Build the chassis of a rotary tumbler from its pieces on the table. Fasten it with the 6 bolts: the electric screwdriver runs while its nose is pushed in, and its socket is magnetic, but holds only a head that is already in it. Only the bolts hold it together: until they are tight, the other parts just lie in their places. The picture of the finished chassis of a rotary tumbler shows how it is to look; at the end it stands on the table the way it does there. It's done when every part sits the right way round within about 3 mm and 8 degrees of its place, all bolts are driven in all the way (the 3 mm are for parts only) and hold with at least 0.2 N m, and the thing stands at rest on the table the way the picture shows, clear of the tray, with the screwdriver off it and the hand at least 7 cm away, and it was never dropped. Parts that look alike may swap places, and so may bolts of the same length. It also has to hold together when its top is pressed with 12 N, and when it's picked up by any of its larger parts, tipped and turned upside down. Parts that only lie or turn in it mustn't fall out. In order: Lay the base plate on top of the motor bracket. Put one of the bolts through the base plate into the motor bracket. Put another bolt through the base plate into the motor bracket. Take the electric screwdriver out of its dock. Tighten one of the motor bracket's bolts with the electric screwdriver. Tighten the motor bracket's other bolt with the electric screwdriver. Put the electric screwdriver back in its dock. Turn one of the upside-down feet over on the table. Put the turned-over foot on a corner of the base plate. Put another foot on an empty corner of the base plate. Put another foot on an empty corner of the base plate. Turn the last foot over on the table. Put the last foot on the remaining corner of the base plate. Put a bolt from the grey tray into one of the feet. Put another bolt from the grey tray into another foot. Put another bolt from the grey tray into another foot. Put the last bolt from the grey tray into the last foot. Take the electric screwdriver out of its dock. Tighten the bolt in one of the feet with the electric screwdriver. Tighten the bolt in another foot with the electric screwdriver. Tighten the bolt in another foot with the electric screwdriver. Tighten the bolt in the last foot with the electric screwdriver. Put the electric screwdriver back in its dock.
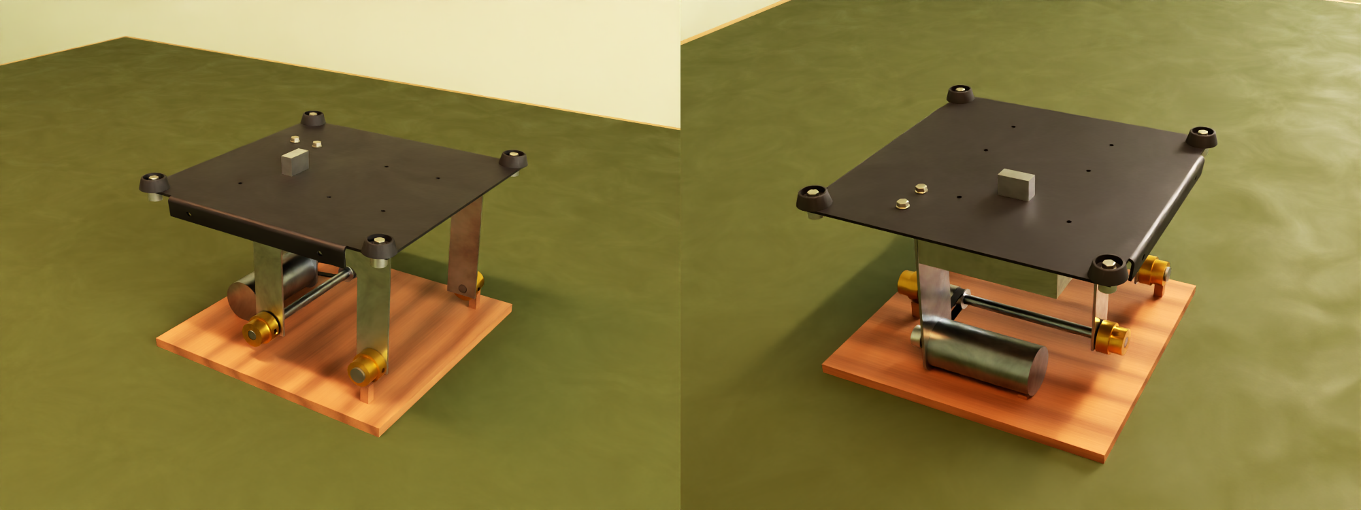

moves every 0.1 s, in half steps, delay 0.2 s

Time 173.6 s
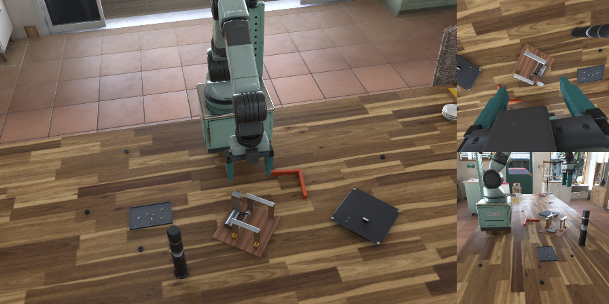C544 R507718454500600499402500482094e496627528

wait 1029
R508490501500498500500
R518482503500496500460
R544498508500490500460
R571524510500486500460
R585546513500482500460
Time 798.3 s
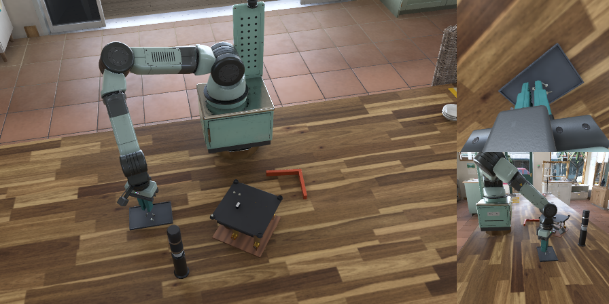C544 R421796489502600505595500469010e406684546

R500512502
R500512500
R500512500
R500510500
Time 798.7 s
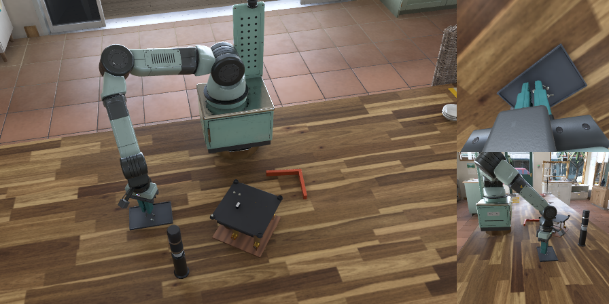C544 R421798489502600505595500470010e406686545

R500508500
R500506500
hold
hold
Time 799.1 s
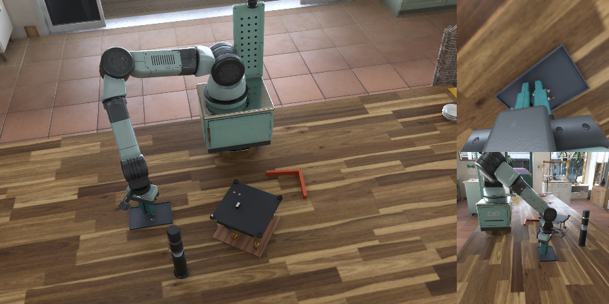C544 R420800489502600505595500470010e405687544

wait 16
R500500500500500500490
hold
hold
hold
hold
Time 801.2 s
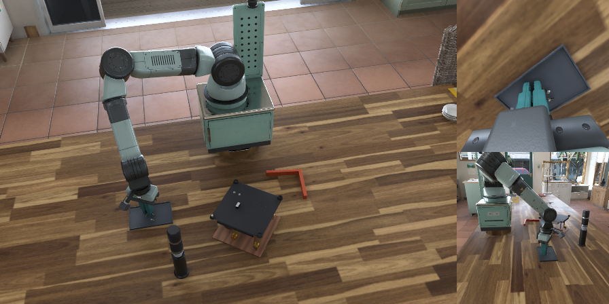C544 R420800489502600505595500470006e405687544

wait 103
R504488500
R510472503502502498500e501484506
R532456507510510497500
R561446513519520492500
R583440515525526488500e518472473
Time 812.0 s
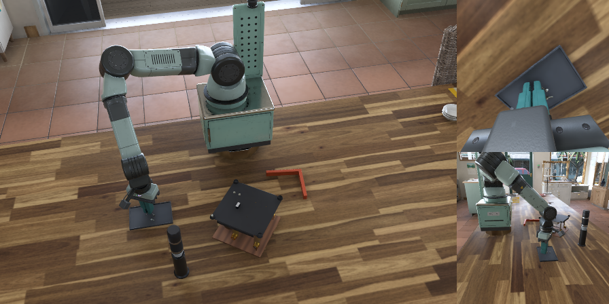C544 R422796489503600506595499468006e406683545

R595444516529530486500
R605444517532532483500
R607446519530532480500e512494475
R605446517528532478500
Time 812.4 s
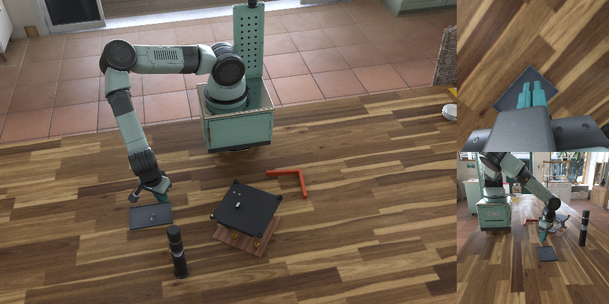C544 R441784492514596523586499450006e411677539

R605448517528532478500
R609448515526532476500
R607448513524532474500e499514494
R607448511522532472500
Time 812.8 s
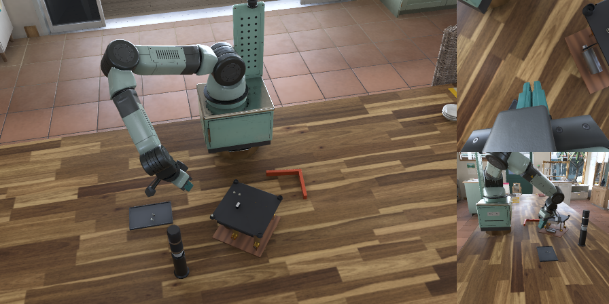C544 R464772496535586536572500430006e413676535

R605446511520532472500
R602450508518532471500
R600458508517532469500
R578478504512524475500
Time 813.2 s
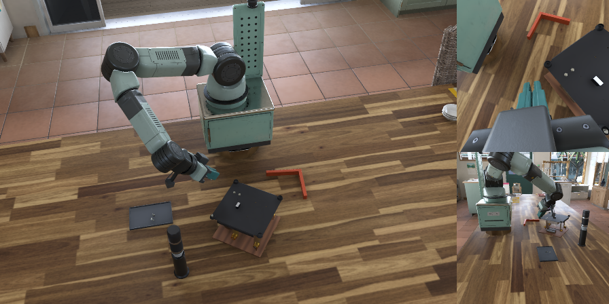C544 R487761498560571537553499415006e411679535

R548500502507514485500
R524508500505508492500
hold
hold
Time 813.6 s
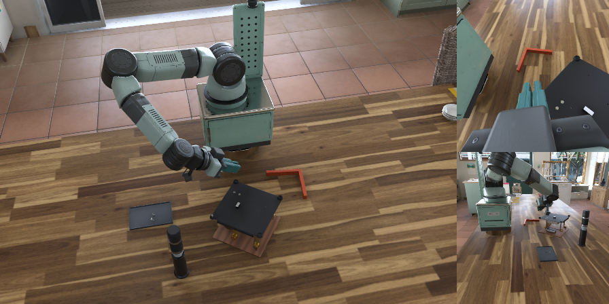C544 R501757499575558532540499408006e410685535

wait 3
R502500500
hold
R500500500
hold
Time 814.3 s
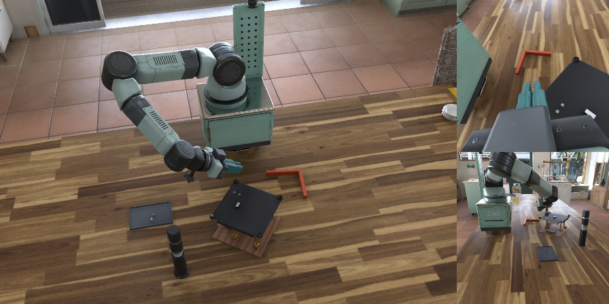C544 R501758499575558532539500408006e410685535

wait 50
R500500500500500498500
R500504500503500490500
R498510500508500479500
R494516500515500467500
R492518497517500459500
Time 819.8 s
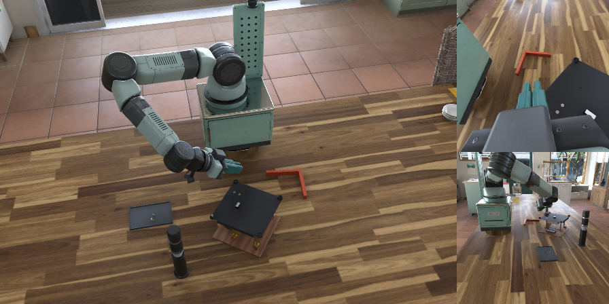C544 R501758499578553533539499408006e408692536

R494518498517500463500
R496516498512500473500
R498514498510500481500
R498514500507500487500
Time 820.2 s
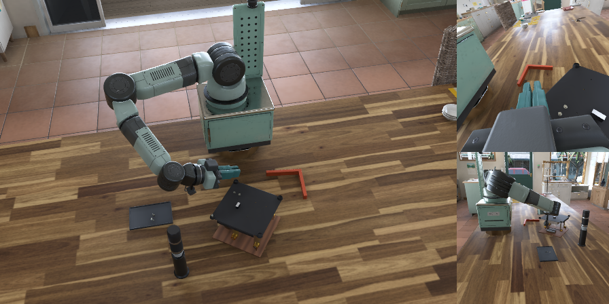C544 R500762499589526538539499408006e406712537

R498512500503500490500
R498510498
R500508500502500498500
R500508500
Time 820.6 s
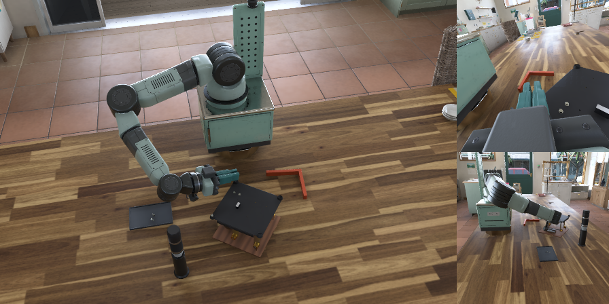C544 R499765498591516538539499408006e407719537

R500506500
R500504500
hold
hold
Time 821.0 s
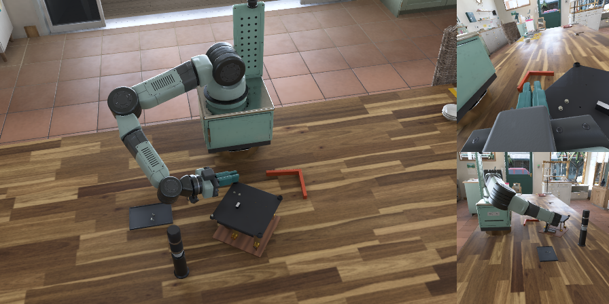C544 R499766498591515538539500408006e407720537

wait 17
R500502500
hold
R500502500
R500502500
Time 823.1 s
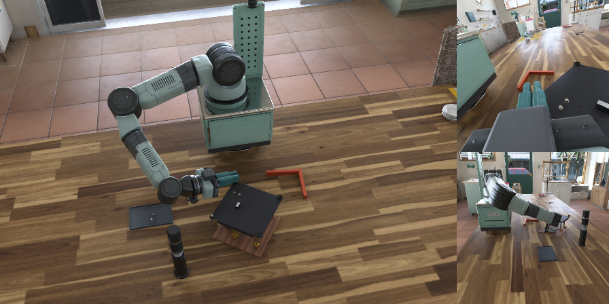C544 R499766498591515538539500408006e407720537

R500504500
hold
R500502500
R500502500
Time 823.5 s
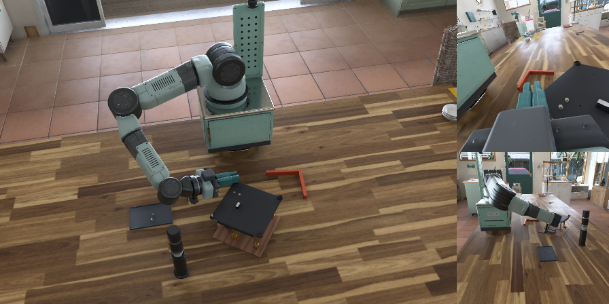C544 R499767498591515538539500408006e407720537

hold
R500502500
R500502498
hold
